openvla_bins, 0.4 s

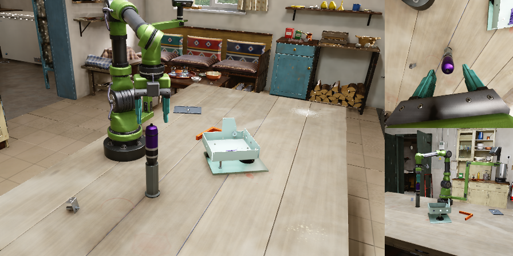R -114 -29 885, -3 91 41, 98 -6 21, 65. Camera 1361, 4 -91 -41

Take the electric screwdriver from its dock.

125 133 129 128 128 128 167
